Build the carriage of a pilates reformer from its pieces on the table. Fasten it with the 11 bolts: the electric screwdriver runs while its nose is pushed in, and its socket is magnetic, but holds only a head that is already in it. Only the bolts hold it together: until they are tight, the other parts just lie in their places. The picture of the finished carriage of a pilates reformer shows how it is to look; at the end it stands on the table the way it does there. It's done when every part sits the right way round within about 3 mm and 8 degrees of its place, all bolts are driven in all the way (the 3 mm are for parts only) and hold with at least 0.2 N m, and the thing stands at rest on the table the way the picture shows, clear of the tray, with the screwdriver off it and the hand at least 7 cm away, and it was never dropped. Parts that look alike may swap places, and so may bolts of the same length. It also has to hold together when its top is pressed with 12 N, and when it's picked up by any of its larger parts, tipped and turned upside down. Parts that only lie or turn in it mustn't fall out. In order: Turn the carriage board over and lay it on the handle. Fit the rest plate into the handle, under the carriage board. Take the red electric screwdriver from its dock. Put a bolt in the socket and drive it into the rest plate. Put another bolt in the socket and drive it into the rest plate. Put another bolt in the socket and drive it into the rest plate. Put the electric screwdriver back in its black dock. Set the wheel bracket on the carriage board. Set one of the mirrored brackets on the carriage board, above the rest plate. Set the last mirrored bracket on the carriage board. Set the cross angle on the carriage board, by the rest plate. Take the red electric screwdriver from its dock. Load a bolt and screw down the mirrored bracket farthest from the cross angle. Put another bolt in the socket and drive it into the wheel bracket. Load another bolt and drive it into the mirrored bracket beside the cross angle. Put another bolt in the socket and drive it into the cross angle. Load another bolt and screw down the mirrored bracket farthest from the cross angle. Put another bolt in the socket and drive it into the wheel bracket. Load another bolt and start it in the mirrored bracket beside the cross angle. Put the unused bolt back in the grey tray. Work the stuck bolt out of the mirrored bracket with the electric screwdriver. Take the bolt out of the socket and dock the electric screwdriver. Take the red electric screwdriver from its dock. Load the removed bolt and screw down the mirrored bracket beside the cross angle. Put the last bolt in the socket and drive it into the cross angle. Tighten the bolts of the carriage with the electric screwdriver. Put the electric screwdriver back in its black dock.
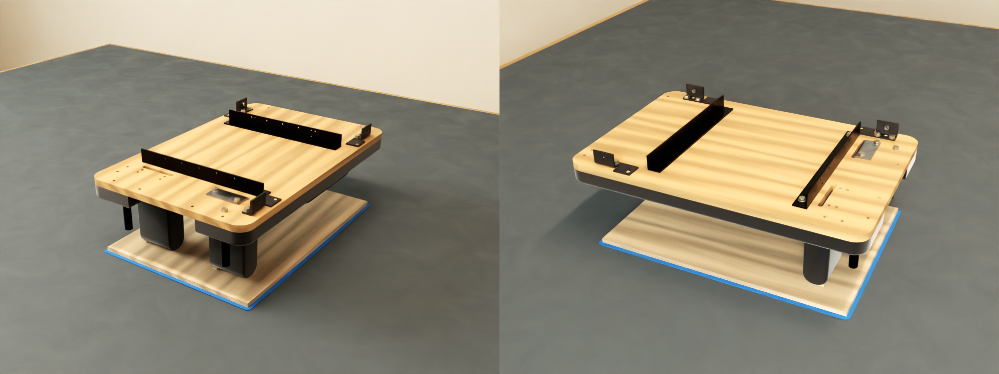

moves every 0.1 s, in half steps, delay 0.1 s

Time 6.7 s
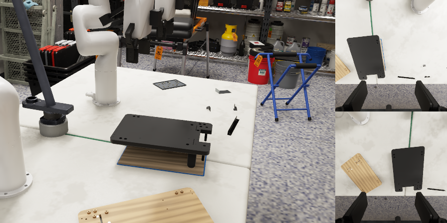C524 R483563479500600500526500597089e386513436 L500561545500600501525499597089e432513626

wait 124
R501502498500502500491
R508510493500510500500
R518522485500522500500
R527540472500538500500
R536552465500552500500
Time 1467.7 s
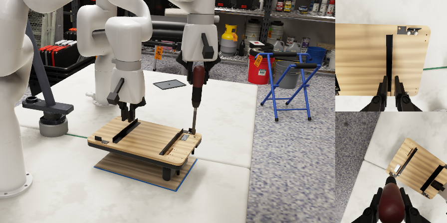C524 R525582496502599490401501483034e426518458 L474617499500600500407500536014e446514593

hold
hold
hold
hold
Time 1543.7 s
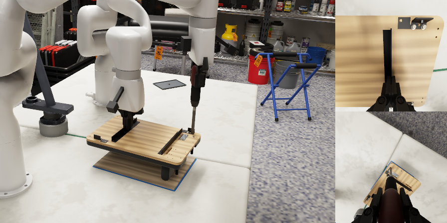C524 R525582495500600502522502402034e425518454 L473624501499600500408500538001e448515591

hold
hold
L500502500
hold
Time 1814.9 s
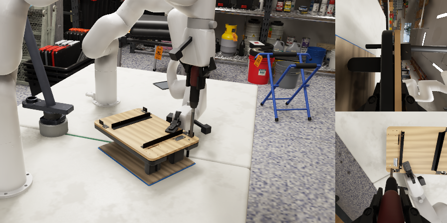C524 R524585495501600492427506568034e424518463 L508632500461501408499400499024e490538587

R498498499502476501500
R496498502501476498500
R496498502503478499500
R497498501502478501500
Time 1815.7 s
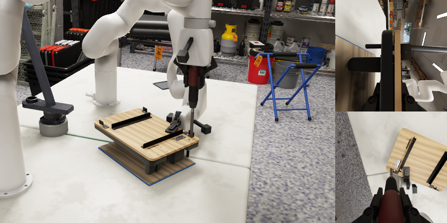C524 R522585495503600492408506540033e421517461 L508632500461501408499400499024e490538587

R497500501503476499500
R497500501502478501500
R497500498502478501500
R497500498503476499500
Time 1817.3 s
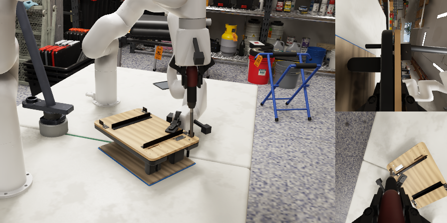C524 R520584494507600495401506487033e417515459 L508632500461502408499400498024e490538587

hold
hold
hold
hold
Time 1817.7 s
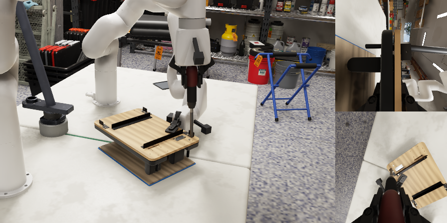C524 R520584494507600495401507487033e417515459 L508632500461501408499400499024e490538587

hold
R498500499502494501500
R497500498502484501500
R497500498503478502500
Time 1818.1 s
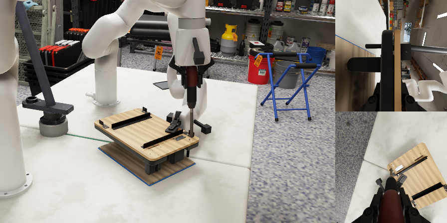C524 R520584494508600495402507480033e416515459 L508632500461501408499400499024e490538587

R498498499502478504500
R498498499501478503500
R498498499501476503500
R498500496502476501500
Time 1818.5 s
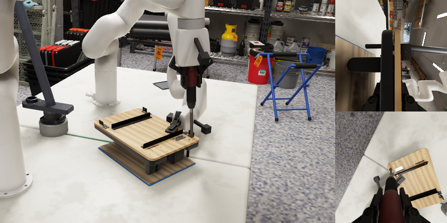C524 R520584493508600496407506464033e415514458 L508632500461501408499400499024e490538587

R499498497502476501500
R499498497502476501500
R498498496502476501500
R498498496501478503500
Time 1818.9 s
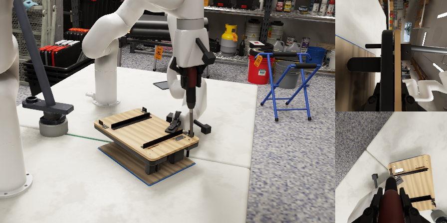C524 R520584492509600498414507450033e414514458 L508632500461502408499400498024e490538587

R499498497501478503500
R499498497502476504500
R499498497502476504500
R499498497502478504500
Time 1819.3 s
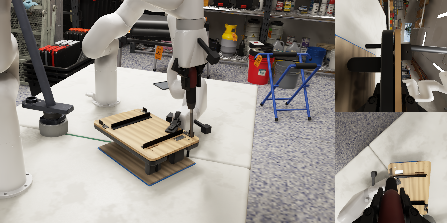C524 R520584491510600500425507434033e413514457 L508632500461502408499400498024e490538587

R498500499500476504500
R497500498500476504500
R498500496501476503500
R498500496501478503500
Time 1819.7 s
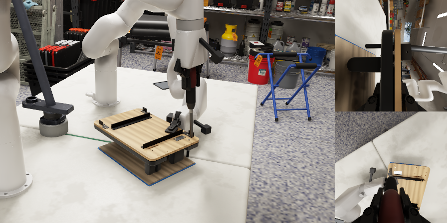C524 R519584491509600501438507422033e413514457 L508632500461502408499400498024e490538587

R499500497501478503500
R499502497501476503500
R500502496501476503500
R500504496501476503500
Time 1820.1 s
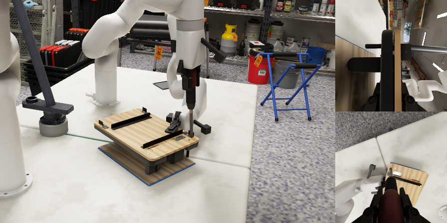C524 R520584490509600503452507412033e413513457 L508632500461502408499400499024e490538587

R499502497500476504500
R499502497501482503500
hold
R498502499498498503500
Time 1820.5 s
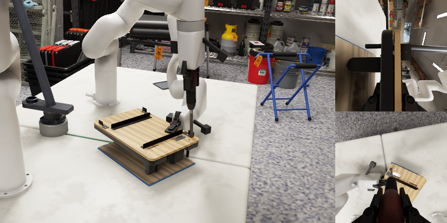C524 R520584490509600504461507408033e413513456 L508632500461502408499400498024e490538587

hold
R498502499500500504500
hold
hold
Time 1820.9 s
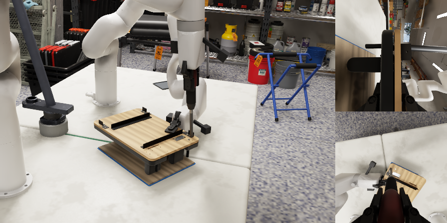C524 R520584490508600504462507408033e413514457 L508632500461501408499400499025e490538587

hold
hold
hold
hold
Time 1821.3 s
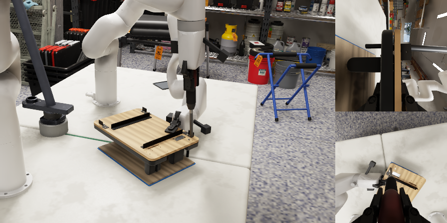C524 R520584490509600504462507408033e413513457 L508632500461501408499400499024e490538587

R499502497498492503500
R499502497498482503500
R499500495498478503500
R500502496499476502500
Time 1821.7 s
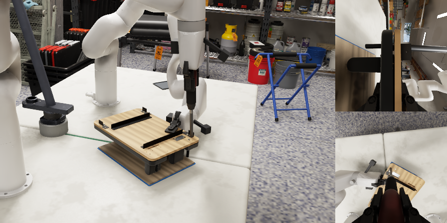C524 R520584489508600505471507404033e413513456 L508632500461501408499400499024e490538587

R500500496498476503500
R500500496498476503500
R500500496498478503500
R502498497499476502500
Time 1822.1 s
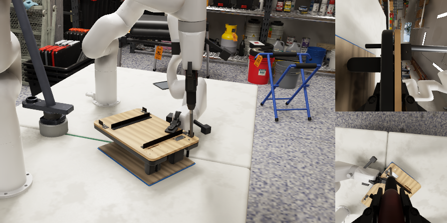C524 R520584488507600506488507401033e413514456 L508632500461502408499400499024e490538587

R502500497499476502500
R502500497498476503500
R503500495498478503500
R502502497497478501500
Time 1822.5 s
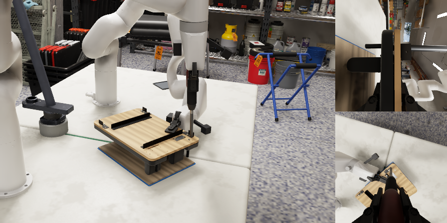C524 R521583488506600508508507401033e414514456 L508632500461501408499400499024e490538587

R502500497496476502500
R502500497496476502500
R503500495502478501500
R502500497499476502500
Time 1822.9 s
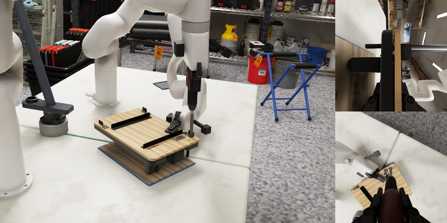C524 R521583487504600508523506403033e416514456 L508632500461501408499400499024e490538587

R502500497499476502500
R500500496499478502500
R502500497499476502500
R502502497497476501500
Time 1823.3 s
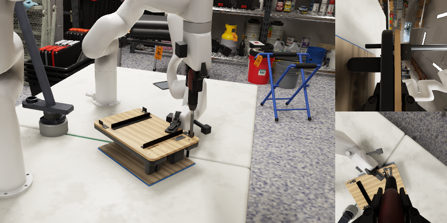C524 R522583487503600509540507409033e416514456 L508632500461501408499400499024e490538587

R504502498497478501500
R503502495499478502500
R502502497496476502500
R501502498497476501500
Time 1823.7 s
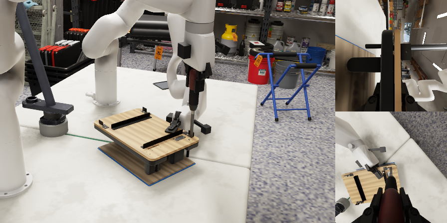C524 R523583487502600509557507418033e418515456 L508632500461501408499400499024e490538587

R501502498496484502500
hold
hold
R499502497
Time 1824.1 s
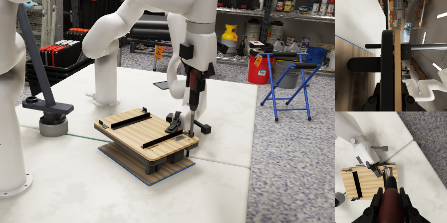C524 R523583487501600510561507421034e419515456 L508632500461501408499400499024e490538587

hold
hold
hold
R500502500498500499500
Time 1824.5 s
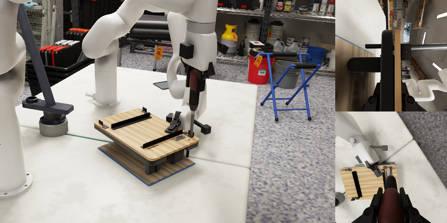C524 R523583486501600509561507421033e419515456 L508632500461501408499400499024e490538587

hold
hold
hold
R499502497496498500500
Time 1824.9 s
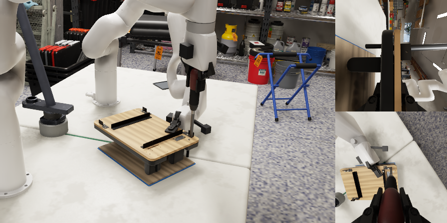C524 R523583487501600509561506421033e419515456 L508632500461501408500400499024e490538587

R501502498497488501500
R501502498497480501500
R503502499497476501500
R502502497497478501500
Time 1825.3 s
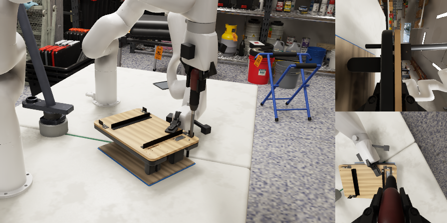C524 R524583486500600510571507430033e419515456 L508632500461501408499400499024e490538587

R504502498496478502500
R504502498496476502500
R504502498496476500500
R505500499496476500500
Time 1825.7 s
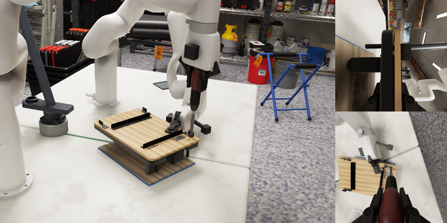C524 R524583487498600509581507442034e421516456 L508632500461501408499400499024e490538587

R504502498497476501500
R504502500497476501500
R503502499497476501500
R504502500496478500500
